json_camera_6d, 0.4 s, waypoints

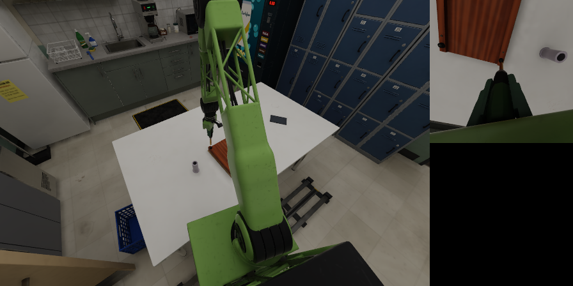R -30 -61 1045, 0 65 76, -41 70 -59, 27. Base. Head -19 50. Camera 964, 0 -64 -77
{"arm": {"position": [-0.030, -0.061, 1.045], "rotation": [0.911, 0.313, -0.268, -0.413, 0.696, -0.588], "gripper": 0.027}, "base": [0.000, 0.000, 0.000], "head": [-0.335, 0.872]}

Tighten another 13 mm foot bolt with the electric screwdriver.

{"arm": {"position": [0.093, -0.141, 1.088], "rotation": [0.879, 0.369, -0.303, -0.478, 0.679, -0.558], "gripper": 0.000}, "base": [0.000, 0.000, 0.000], "head": [-0.333, 0.872]}
